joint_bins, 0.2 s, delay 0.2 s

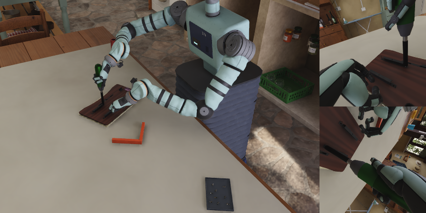R joints 63 46 -52 103 40 -72 0, 640 -135 164, 75 -43 -49, 39 90 -19, 0, tips 55 80 66, 17 31 73, 4 21 58. L joints 43 14 -32 90 40 -76 80, 570 -16 41, 1 -49 -87, -100 -4 1, 4, tips 14 -27 90, 15 -51 92, 6 -36 62. Torso joints 205. Base. Camera 1004 1202 1003, -39 -70 -59, -88 48 0

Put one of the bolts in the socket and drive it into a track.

129 128 128 129 129 126 129 0 128 128 128 128 128 128 128 128 128 128 128 128 128 128 128 128 13 128 128 128 128 128 128 128 128 128 128 128 128 128
